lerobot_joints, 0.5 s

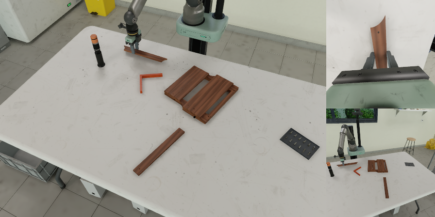R joints 24 32 -1 104 0 45 -112, 508 -208 802, 0 0 -100, -100 3 0, 35. Torso joints 401. Base. Camera 1635 544 1849, -57 -29 -77, -42 91 -3
{"j1.pos": 23.5, "j2.pos": 31.7, "j3.pos": -0.5, "j4.pos": 103.6, "j5.pos": 0.3, "j6.pos": 44.7, "j7.pos": -112.3, "grip.pos": 32, "t1.pos": 401.2, "forward.pos": 0.0, "left.pos": 0.0, "turn_left.pos": 0.0}

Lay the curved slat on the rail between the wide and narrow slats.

{"j1.pos": 11.5, "j2.pos": 28.8, "j3.pos": -3.7, "j4.pos": 105.8, "j5.pos": 2.9, "j6.pos": 45.7, "j7.pos": -86.4, "grip.pos": 20, "t1.pos": 401.2, "forward.pos": 0.0, "left.pos": 0.0, "turn_left.pos": 0.0}
